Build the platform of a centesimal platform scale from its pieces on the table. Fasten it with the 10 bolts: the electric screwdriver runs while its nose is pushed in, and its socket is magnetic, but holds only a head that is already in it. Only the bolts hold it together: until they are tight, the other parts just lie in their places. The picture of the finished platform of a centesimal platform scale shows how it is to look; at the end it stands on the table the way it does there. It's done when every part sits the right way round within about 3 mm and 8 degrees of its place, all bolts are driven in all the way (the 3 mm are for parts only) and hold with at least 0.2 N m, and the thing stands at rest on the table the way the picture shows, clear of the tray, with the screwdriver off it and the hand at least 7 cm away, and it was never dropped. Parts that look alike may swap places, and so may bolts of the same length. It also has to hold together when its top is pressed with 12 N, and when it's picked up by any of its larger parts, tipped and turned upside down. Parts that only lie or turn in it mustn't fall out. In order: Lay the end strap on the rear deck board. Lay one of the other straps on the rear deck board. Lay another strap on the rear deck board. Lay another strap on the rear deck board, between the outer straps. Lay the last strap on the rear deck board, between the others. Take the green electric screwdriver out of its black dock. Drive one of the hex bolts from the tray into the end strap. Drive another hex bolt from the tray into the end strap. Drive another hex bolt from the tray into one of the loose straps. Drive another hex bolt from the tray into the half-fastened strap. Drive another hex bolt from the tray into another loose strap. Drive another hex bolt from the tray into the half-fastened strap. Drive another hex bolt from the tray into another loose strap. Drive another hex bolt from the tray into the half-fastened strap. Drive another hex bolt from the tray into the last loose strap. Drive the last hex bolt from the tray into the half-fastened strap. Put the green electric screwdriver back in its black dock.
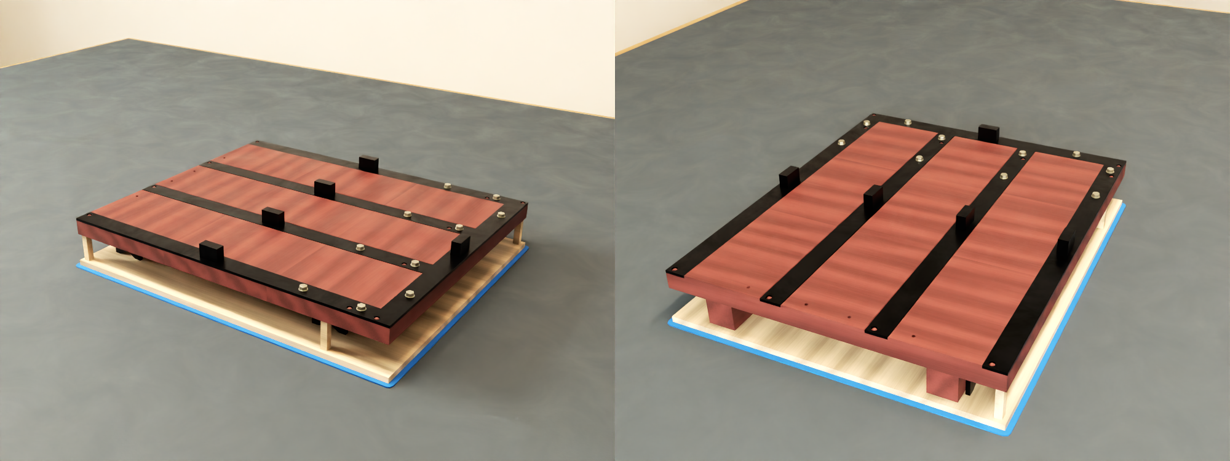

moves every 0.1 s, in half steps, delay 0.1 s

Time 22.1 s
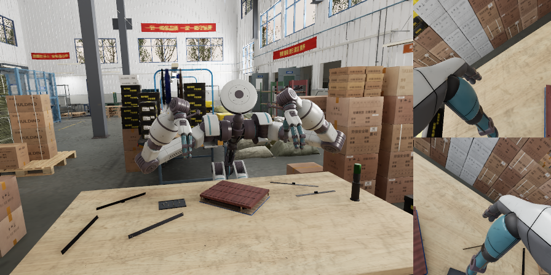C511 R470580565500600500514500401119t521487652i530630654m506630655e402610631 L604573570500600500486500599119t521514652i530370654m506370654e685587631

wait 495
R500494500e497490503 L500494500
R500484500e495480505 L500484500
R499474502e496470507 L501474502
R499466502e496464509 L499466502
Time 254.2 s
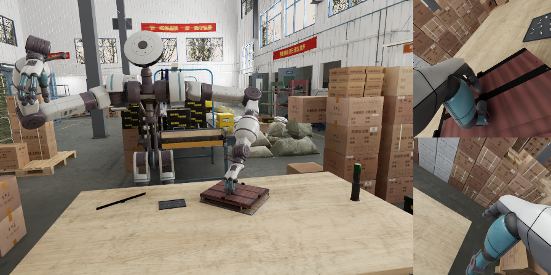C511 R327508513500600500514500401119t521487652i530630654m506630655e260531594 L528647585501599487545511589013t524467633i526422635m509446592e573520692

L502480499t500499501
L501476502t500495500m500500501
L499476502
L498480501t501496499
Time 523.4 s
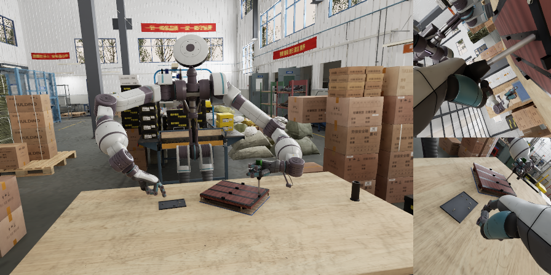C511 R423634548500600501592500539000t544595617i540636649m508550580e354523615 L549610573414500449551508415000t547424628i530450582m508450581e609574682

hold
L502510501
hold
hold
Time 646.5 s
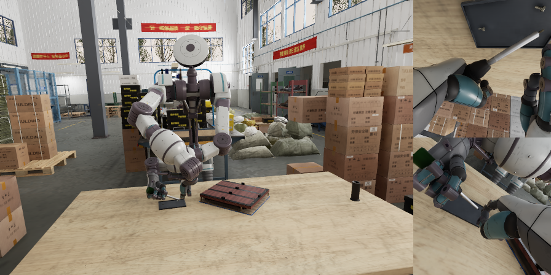C511 R468648564500600501486499599000t544595617i540636649m508550580e406535599 L437630554554486417541418540000t547423628i530449581m508450580e518589644

hold
hold
hold
hold
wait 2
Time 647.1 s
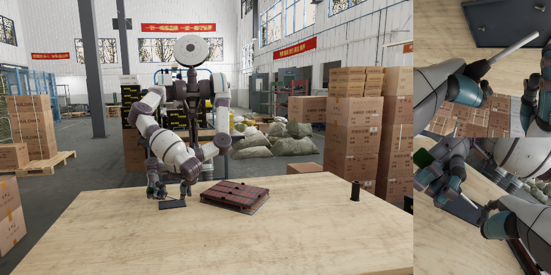C511 R468648564500600501486499599000t544595617i540636649m508550580e406535599 L437630554554486417541418540000t548423628i530449581m508450580e518589644

Li501493492
Lm499497495
hold
L501498502i500493491
L502484499
R502498499 L502468499
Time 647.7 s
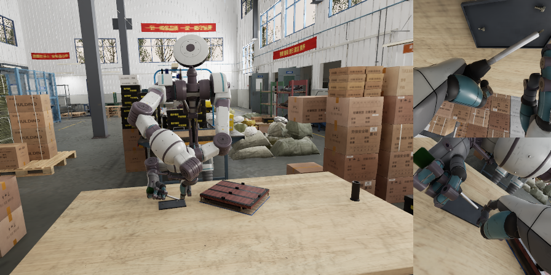C511 R468648564500600501486499599000t544595617i540636649m508550580e406535599 L437630554554486417541418540000t548423628i530449581m507450580e519589644

R502496491 L504444499501500502500
R504492482 L508428500501498502500m500497496
R506488461 L537420492500492506500e538478480
R511480439 L571422486499486513500m501496496
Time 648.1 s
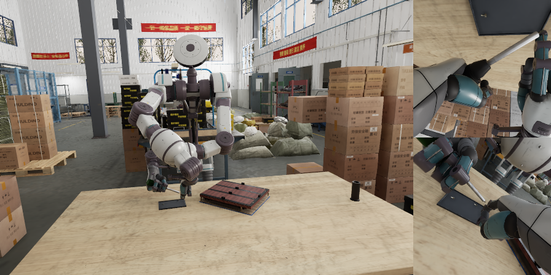C511 R468646561500600501486499599000t544595617i540636649m508550580e408535599 L439617554554487417542419540000t547423628i529449581m507450580e522587642

R516476426 L599434482498482515500
R519474423 L612450485496480518500i501493492
R517474431 L617460490494478518500e581498508
R516474442 L618466492492476519500
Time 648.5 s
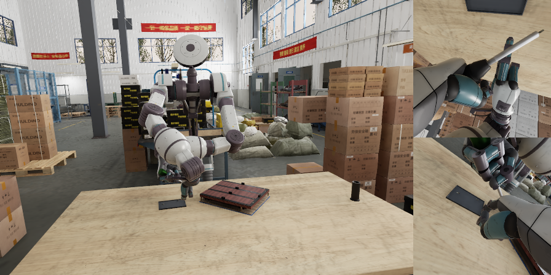C511 R471641546500600502486498599000t544595617i540636649m508550580e421537599 L460605551565492425546425547000t547423628i529449581m508450580e536584640

R512478460 L616470492492476519500i502493491
R508480477 L614474493492478519500
R505484495 L613474497490478517500m500496496e572496523
R502488508 L612476500490476517500
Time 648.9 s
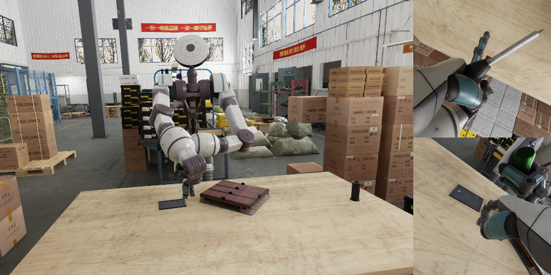C511 R474636539500600501486499599000t544595617i540636649m508550580e434538600 L485599550577498436547434559000t548423628i530449581m508450580e553584644

R500492523498500501500 L612476500490476517500
R500494533 L615480503489478520500
R498494540 L616480507486478518500i501493491e572496537
R499496542 L618480510486478518500
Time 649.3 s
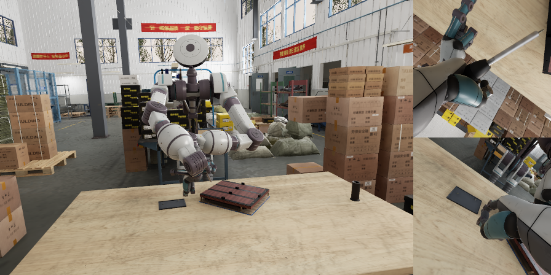C511 R474635543499600500486500599000t544595617i540636649m508550580e426534598 L506595551585503448545444570000t548423628i530449581m508450580e567584651

R500498539 L619480512486478518500
R498500533 L619486514484478519500e567494544
R498498523e479486497 L618490515482476517500
R498498515 L614492518482476517500i500493491
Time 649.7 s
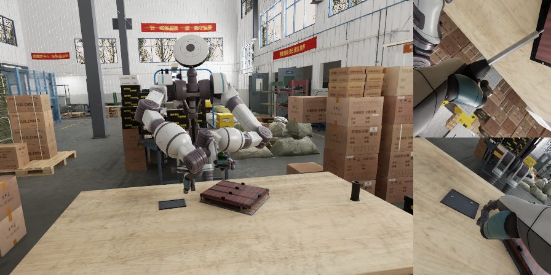C511 R474635551499600500486500599000t544595617i540636649m508550580e417531597 L535592554592511463538460583000t548423628i530449581m508450580e582583660

R500498508 L611500523482478517500
L612508526480480518500
L607524528479480516500e554498562
L594540527481482513500
